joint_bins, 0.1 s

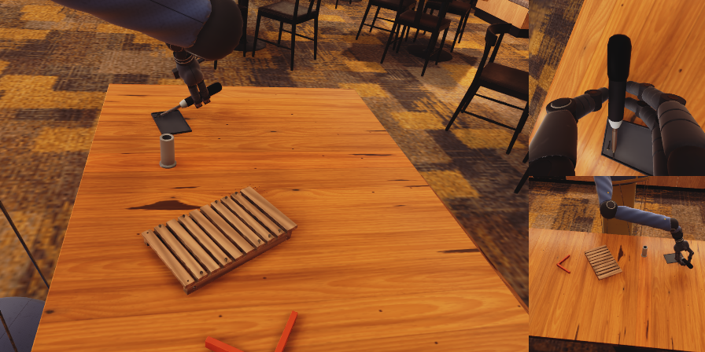R joints 67 7 -96 81 -47 -34 -121, 797 260 69, 37 32 -87, 5 -95 -32, 23, tips 0 -23 176, 15 22 178, -15 23 178. Torso joints 863. Base. Camera 274 -962 708, 46 67 -58, 86 -50 10

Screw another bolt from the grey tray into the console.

128 131 128 128 135 132 122 14 128 128 128 128 128 128 128 128 128 128 128 128 128
